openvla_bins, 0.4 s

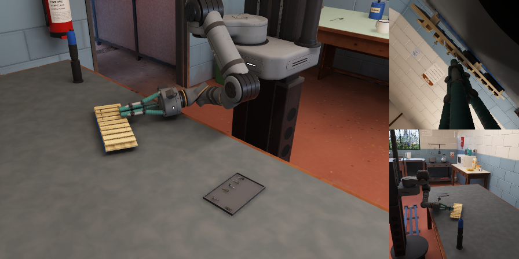R -248 -62 1250, -94 23 -26, 7 86 51, 5. Base. Camera 612, 1 -87 -49

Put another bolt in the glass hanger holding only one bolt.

128 129 129 128 128 128 1 128 128 128
